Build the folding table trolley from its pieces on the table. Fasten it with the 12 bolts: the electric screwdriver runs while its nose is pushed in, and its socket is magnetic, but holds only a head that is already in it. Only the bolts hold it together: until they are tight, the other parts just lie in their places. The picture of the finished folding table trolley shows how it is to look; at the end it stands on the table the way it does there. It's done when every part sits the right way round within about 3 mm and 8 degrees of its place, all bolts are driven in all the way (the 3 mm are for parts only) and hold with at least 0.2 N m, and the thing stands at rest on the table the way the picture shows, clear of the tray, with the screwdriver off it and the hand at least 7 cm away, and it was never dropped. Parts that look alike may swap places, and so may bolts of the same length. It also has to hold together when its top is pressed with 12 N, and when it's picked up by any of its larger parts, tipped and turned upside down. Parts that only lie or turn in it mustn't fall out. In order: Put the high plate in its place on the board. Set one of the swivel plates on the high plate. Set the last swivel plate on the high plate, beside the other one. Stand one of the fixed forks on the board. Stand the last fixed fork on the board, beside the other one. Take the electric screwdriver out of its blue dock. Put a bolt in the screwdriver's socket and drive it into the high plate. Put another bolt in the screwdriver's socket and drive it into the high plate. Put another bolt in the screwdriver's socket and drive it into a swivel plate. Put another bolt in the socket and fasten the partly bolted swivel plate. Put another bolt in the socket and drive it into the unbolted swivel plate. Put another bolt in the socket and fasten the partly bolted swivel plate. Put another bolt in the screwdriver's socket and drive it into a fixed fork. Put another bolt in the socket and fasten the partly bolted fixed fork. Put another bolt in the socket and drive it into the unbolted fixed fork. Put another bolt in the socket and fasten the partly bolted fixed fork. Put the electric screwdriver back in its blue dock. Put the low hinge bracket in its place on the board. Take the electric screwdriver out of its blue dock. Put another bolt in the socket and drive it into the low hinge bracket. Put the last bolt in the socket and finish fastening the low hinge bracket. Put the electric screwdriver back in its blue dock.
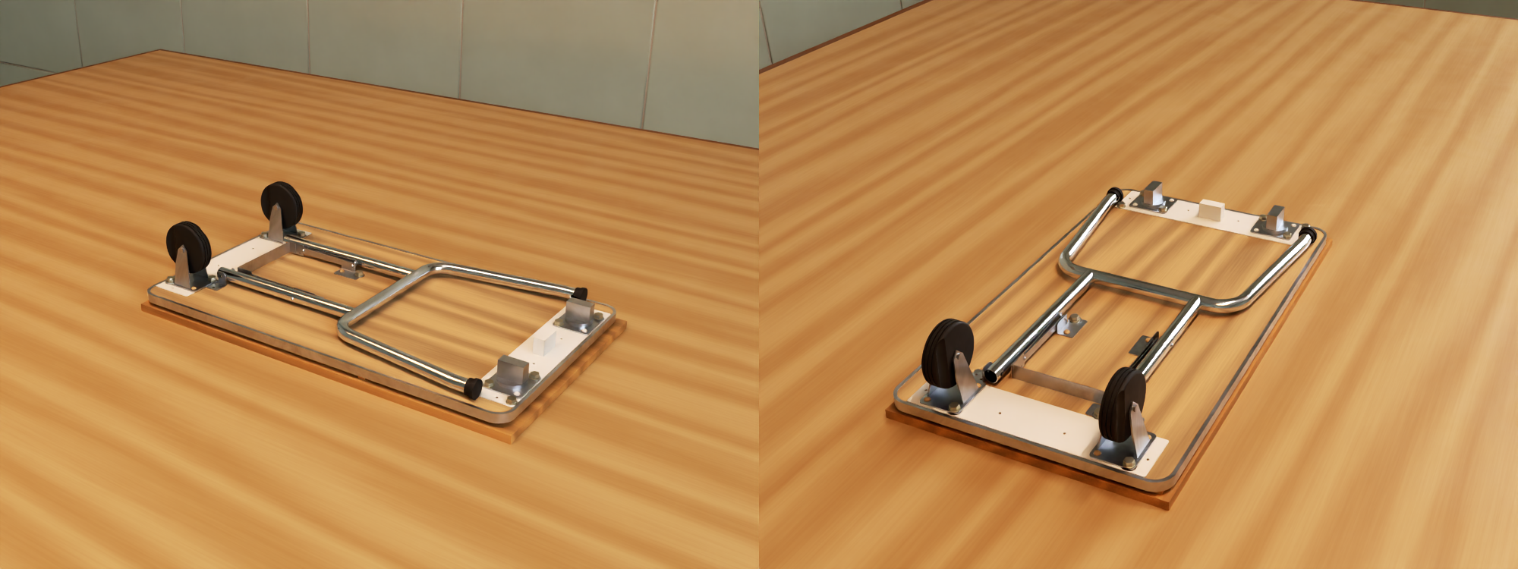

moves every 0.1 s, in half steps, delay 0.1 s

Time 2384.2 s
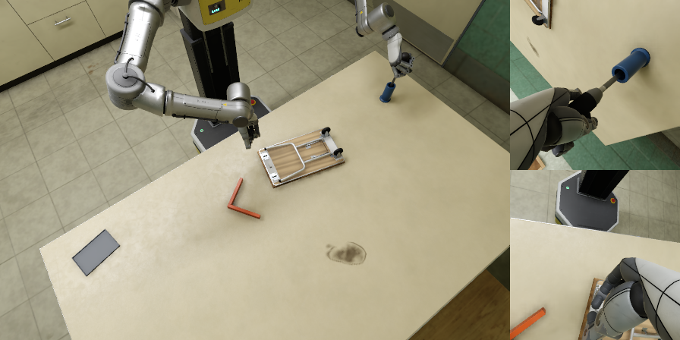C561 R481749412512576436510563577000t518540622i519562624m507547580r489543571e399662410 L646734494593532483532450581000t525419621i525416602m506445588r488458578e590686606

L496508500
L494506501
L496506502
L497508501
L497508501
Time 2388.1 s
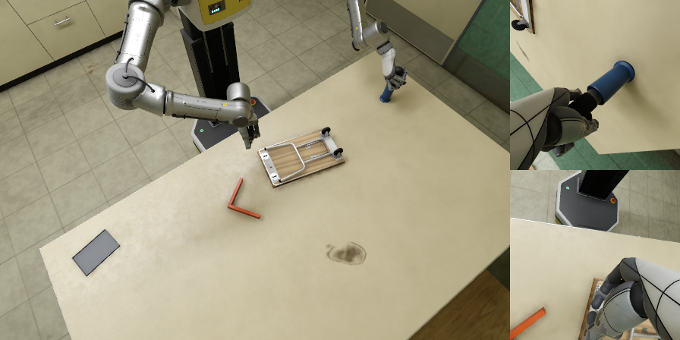C561 R481749412512576436510563577000t518540622i519562624m507547580r489543571e399662410 L646751494593533483532451581000t523429627i525410611m505443594r488457582e585700603

Lt486590489i500458498m501421511r499411525
Lt493557480i500477492r502420498
Lt497527484i500490494
Lm500493496r502485491
Lr500496497
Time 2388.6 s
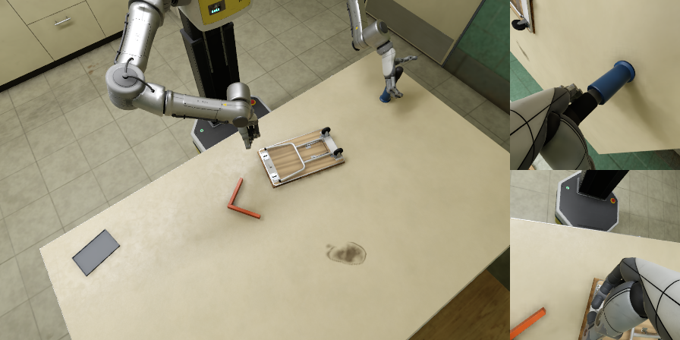C561 R481749412512576436510563577000t518540622i519562624m507547580r489543571e399662410 L646751494593533483532451581104t506533622i525359612m507359613r489359610e585699603

hold
Lt500501499
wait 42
L497498501
L474494496
L444486488
L426480481
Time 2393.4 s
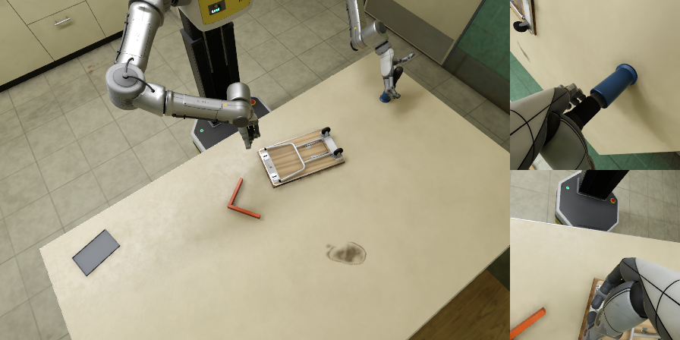C561 R481749412512576436510563577000t518540622i519562624m507547580r489543571e399662410 L643750493593533483532451581104t506539615i525358611m507357612r489357608e585700603

L424480482
L427476484
L431470485
L446464487
L462462492
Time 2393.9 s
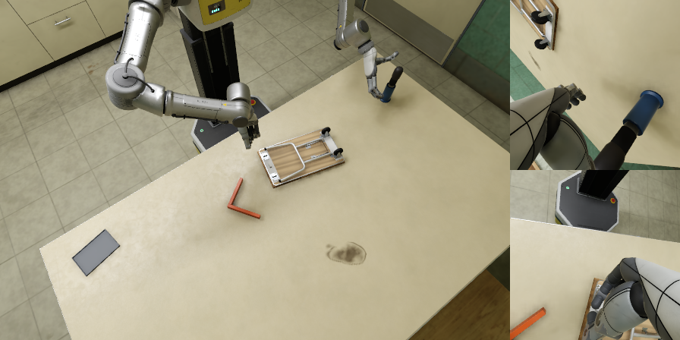C561 R481749412512576436510563577000t518540622i519562624m507547580r489543571e399662410 L623743488593533483532451581104t506539615i525358611m507357612r489357608e584702602

L471462493
L473464494
L481476497
L491488499
hold
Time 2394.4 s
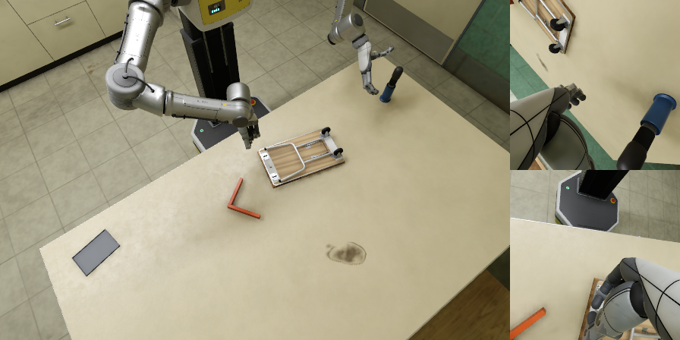C561 R481749412512576436510563577000t518540622i519562624m507547580r489543571e399662410 L617736487593533483532451581104t506539615i525358611m507357612r489357608e586701601

hold
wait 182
R494496498t500497500i500503500
R480486494t499494500i499506500
R464476486t499491500i499509500
R449470479t498490500i498510500
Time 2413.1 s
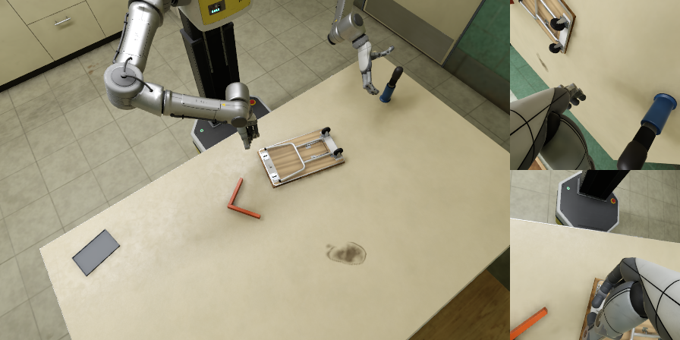C561 R479748412512576436510563577003t517537622i519564623m507547580r489544571e397661410 L617736487593533483532451581104t506539615i525358611m507357612r489357608e586701601

R441466474t498489500i498511500
R437464472t498489500i499511500
R441464474t498489502i499511502
R445466474t497489506i499511506
R451470476t498489505
